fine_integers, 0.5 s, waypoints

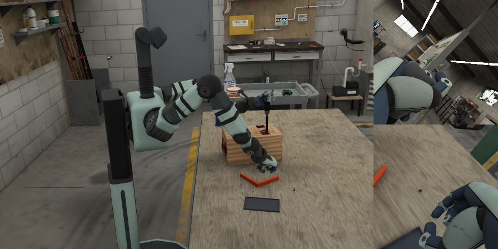R 486 -332 142, 0 29 -96, 100 0 0, 2, tips 14 29 91, 15 51 92, 5 36 62, -8 34 55. L 678 14 367, 13 -94 30, -95 -21 -24, 0, tips 33 -53 86, 16 -30 64, 5 -28 61, -7 -26 55. Base. Camera -135 -1635 892, 20 92 -34, 97 -23 -5
48560,-33238,14156,-20599,-20640,-3061,221,1426,2868,9054,1497,5051,9198,515,3647,6207,-836,3396,5516,67760,1388,36669,9760,-10870,16596,0,3272,-5339,8605,1635,-2980,6392,471,-2787,6076,-750,-2604,5519,0,0,0

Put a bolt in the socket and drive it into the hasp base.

48590,-33145,14133,-20611,-20611,-3070,227,1425,2876,9053,1488,5052,9201,504,3642,6157,-834,3396,5516,67760,1388,35869,9706,-10817,16613,0,2830,-6345,7988,1749,-3595,4213,470,-3787,4478,-654,-3697,4216,-9,25,1
